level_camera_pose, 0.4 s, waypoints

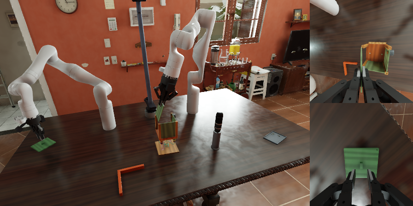R -744 594 846, 0 100 0, -85 0 52, 28. L 18 365 770, -31 95 -1, 93 31 19, 2. Camera 665, -2 43 90, 100 5 0
R314649462500600500415500552028 L505591443469595499593531519002

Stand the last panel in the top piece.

R314648462500600500415500552027 L505593442469595499593531519000
